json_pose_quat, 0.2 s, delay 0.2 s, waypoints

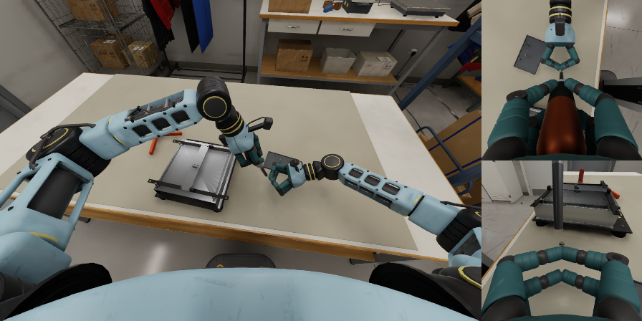R 409 -103 75, 0 90 -43, 100 0 0, 0, tips 19 -4 108, 19 4 108, -19 6 109, -19 -6 109. L 407 -42 223, -2 -43 -90, -100 1 2, 7, tips 21 11 129, 19 -13 130, -19 -3 129, -19 7 130. Base. Head 0 55. Camera 126 -1 617, 57 0 -82, 0 -100 0
{"right": {"position": [0.409, -0.103, 0.075], "rotation": [0.379, -0.597, -0.597, -0.378], "gripper": 0.000, "thumb": [0.019, -0.004, 0.108], "index": [0.019, 0.004, 0.108], "middle": [-0.019, 0.006, 0.109], "ring": [-0.019, -0.006, 0.109]}, "left": {"position": [0.407, -0.042, 0.223], "rotation": [0.163, 0.689, -0.690, 0.149], "gripper": 0.007, "thumb": [0.021, 0.011, 0.129], "index": [0.019, -0.013, 0.130], "middle": [-0.019, -0.003, 0.129], "ring": [-0.019, 0.007, 0.130]}, "base": [0.000, 0.000, 0.000], "head": [-0.001, 0.961]}

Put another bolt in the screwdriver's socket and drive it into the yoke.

{"right": {"position": [0.409, -0.103, 0.076], "rotation": [0.377, -0.599, -0.597, -0.377], "thumb": [0.019, -0.002, 0.106], "index": [0.019, 0.002, 0.106], "middle": [-0.019, 0.002, 0.106], "ring": [-0.019, -0.002, 0.106]}, "left": {"position": [0.407, -0.042, 0.225], "gripper": 0.000, "thumb": [0.019, -0.005, 0.120], "index": [0.019, 0.016, 0.112], "middle": [-0.019, 0.024, 0.109], "ring": [-0.019, -0.024, 0.109]}, "base": [0.000, 0.000, -0.001], "head": [-0.011, 0.960]}
